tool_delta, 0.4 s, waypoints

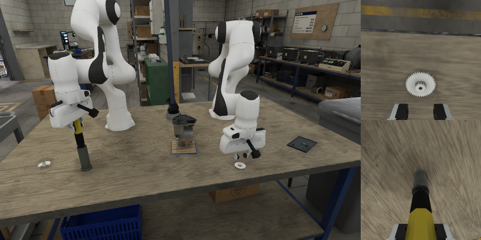R -427 356 755, 1 100 0, -21 0 -98, 30. L 265 506 761, 0 100 0, -96 0 -26, 30. Camera 1325, 0 40 92, 100 1 0

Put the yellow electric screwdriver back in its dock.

R500500503500500500470 L500500500
